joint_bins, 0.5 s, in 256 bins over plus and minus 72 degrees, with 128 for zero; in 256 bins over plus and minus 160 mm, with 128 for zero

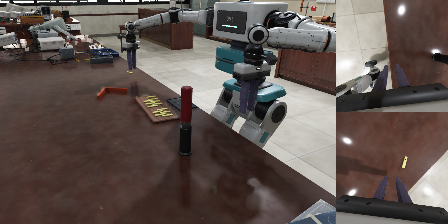R joints 95 79 -108 69 -84 78 50, 411 -621 58, 0 0 -100, -88 -48 0, 30. L joints 63 81 -60 121 -92 94 -51, 359 369 120, 0 -1 -100, 100 0 0, 27. Torso joints 313. Base. Camera 1022 988 489, -44 -80 -40, -88 48 0

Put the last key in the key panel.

120 122 129 98 138 127 113 54 128 128 128 128 128 128 128 54 128 128 128 128
